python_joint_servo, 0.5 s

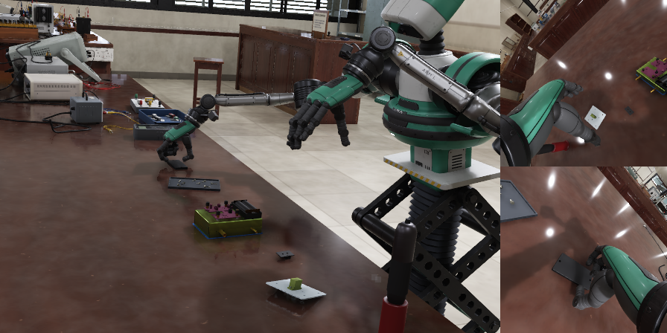R joints 43 60 -29 61 77 -50 -21, 582 -539 5, 0 0 -100, 100 7 0, 29, tips 16 17 107, 16 78 107, 6 44 74, -10 40 66, -21 39 59. L joints 70 67 -36 115 66 -89 37, 519 295 277, 0 0 -100, -100 0 0, 96, tips 15 12 123, 21 -106 124, 4 -106 125, -13 -107 122, -28 -104 102. Torso joints 206. Base. Camera 1100 1374 540, -36 -89 -26, -93 36 8
right.servo_j([0.746, 1.050, -0.501, 1.065, 1.353, -0.865, -0.374])
right.gripper.move(0.029)
right.move_thumb(0.016, 0.017, 0.107)
right.move_index(0.016, 0.078, 0.107)
right.move_middle(0.006, 0.044, 0.074)
right.move_ring(-0.010, 0.040, 0.066)
right.move_little(-0.021, 0.039, 0.059)
left.servo_j([1.216, 1.172, -0.622, 2.008, 1.159, -1.560, 0.638])
left.gripper.move(0.096)
left.move_thumb(0.015, 0.012, 0.123)
left.move_index(0.021, -0.106, 0.124)
left.move_middle(0.004, -0.106, 0.125)
left.move_ring(-0.013, -0.107, 0.122)
left.move_little(-0.028, -0.104, 0.102)
torso.move(0.206)
base.move(0.000, 0.000, 0.000)

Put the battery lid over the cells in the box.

right.servo_j([0.745, 1.028, -0.503, 1.035, 1.352, -0.849, -0.397])
right.gripper.move(0.030)
right.move_thumb(0.016, 0.016, 0.107)
right.move_index(0.016, 0.078, 0.108)
right.move_ring(-0.010, 0.040, 0.065)
left.servo_j([1.217, 1.171, -0.623, 2.008, 1.158, -1.560, 0.637])
